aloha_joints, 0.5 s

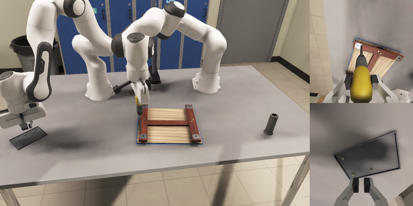R joints -24 22 -17 137 19 27 103, 412 -692 821, -1 7 -100, 32 -94 -7, 9. L joints 100 62 -78 86 60 83 -61, 516 -155 1003, -1 3 -100, -98 -17 1, 34. Camera 1417 -241 1576, -82 15 -55, 16 99 2
[1.737, 1.088, -1.368, 1.493, 1.050, 1.440, -1.063, 0.42, -0.426, 0.387, -0.295, 2.387, 0.333, 0.467, 1.794, 0.12]

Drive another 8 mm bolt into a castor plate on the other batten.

[1.736, 1.087, -1.368, 1.490, 1.049, 1.443, -1.062, 0.00, -0.447, 0.464, -0.292, 2.363, 0.378, 0.356, 1.809, 0.12]
